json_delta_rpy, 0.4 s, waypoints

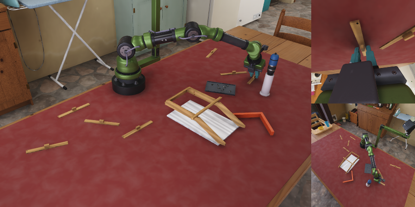R 392 549 24, -7 49 -87, -99 -15 -1, 20. Camera 985 -755 771, -59 56 -58, 69 73 1

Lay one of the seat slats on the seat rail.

{"arm": {"position": {"x": -0.1, "y": 0.0, "z": 0.1}, "rotation": {"roll": 0.3, "pitch": -0.3, "yaw": 0.0}, "grip": 0.08}}
